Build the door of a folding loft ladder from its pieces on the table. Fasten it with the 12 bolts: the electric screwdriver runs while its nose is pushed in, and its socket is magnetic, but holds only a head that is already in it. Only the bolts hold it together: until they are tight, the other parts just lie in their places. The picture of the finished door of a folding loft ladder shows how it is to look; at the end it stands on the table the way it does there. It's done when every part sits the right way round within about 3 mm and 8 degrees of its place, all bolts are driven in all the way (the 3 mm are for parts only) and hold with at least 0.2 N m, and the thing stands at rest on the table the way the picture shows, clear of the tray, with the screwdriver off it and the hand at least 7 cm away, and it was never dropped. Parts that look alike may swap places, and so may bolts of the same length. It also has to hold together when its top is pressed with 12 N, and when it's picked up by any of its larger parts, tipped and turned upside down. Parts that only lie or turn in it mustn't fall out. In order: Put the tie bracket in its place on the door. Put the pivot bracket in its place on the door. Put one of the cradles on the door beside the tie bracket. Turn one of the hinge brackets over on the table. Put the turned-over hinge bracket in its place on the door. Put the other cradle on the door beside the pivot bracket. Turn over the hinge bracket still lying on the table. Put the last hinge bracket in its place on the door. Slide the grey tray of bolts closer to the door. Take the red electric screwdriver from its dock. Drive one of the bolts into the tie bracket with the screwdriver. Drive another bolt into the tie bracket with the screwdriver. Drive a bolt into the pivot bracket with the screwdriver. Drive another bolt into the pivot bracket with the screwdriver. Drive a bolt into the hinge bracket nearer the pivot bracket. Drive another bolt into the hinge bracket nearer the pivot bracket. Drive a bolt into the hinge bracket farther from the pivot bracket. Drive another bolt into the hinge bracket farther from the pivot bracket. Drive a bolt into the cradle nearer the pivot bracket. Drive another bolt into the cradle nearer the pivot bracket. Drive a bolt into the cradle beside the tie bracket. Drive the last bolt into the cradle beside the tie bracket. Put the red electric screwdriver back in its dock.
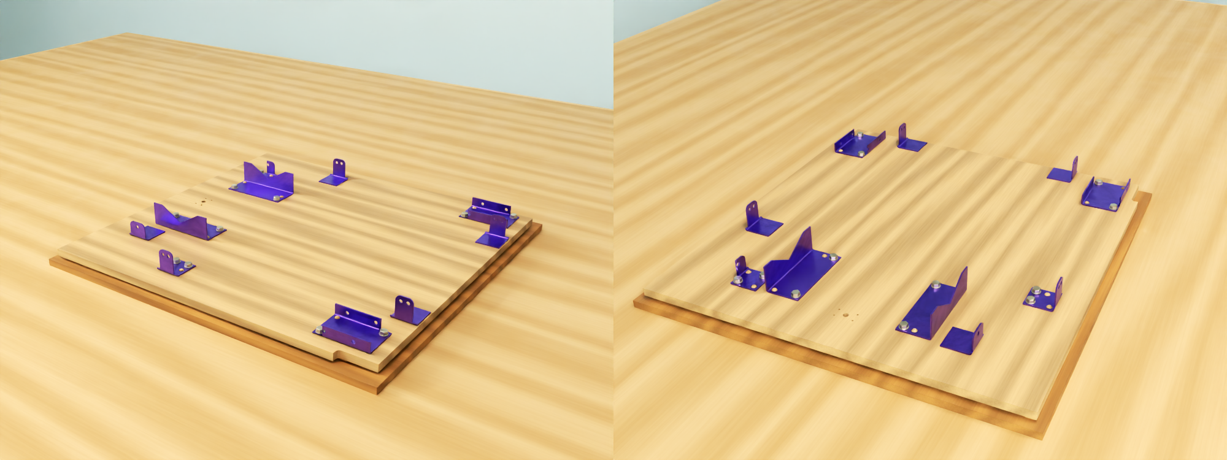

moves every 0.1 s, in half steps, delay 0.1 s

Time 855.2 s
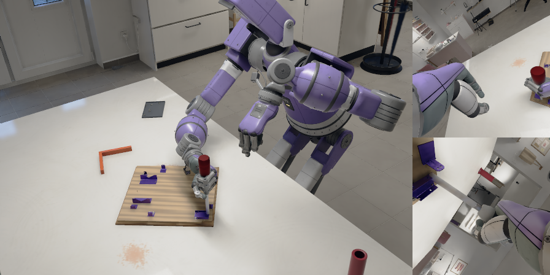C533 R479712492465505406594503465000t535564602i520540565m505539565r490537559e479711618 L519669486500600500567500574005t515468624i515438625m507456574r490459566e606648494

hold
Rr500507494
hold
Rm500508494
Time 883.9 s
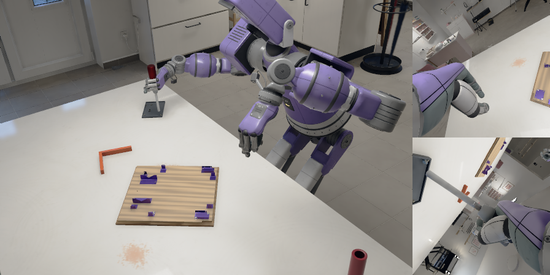C533 R411709674403509477524509403000t535564602i520540565m505539565r490537558e524704713 L519669486500600500567500574005t515468624i515438625m507456574r490459566e606648494

R455514492533488492500
R469518497523492495500
R485516499511496495500r500507495
R496508499
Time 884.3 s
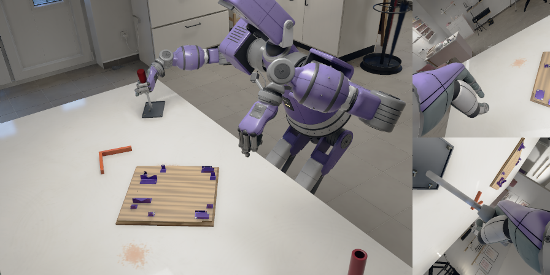C533 R402712672406518472532531410000t535564602i520540565m505539565r490537558e511694717 L519669486500600500567500574005t515468624i515438625m507456574r490459566e606648494

R500504500501500498500
hold
hold
Rm501508494
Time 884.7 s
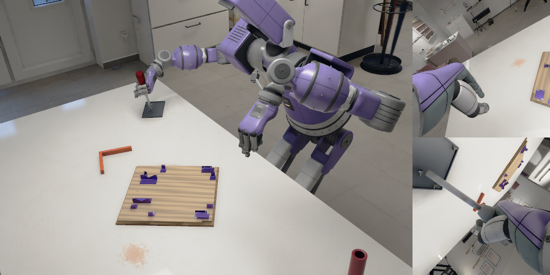C533 R401714671406520472533532411000t535564602i520540565m506539565r490537558e510693717 L519669486500600500567500574005t515468624i515438625m507456574r490459566e606648494

hold
Rr499507495
hold
Ri501506493
hold
Rm499508495
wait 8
Rr499507496
hold
hold
hold
hold
hold
R500498502498500500500m501508495
R504496507493500504500
